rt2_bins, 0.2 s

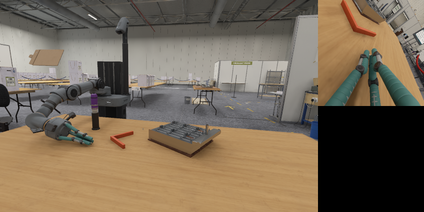R 706 310 783, 1 97 -26, 1 26 97, 10. Base. Camera 1300 749 1086, -96 -18 -19, -19 98 2

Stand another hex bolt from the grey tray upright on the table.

0 128 128 127 128 128 128 237 128 128 128
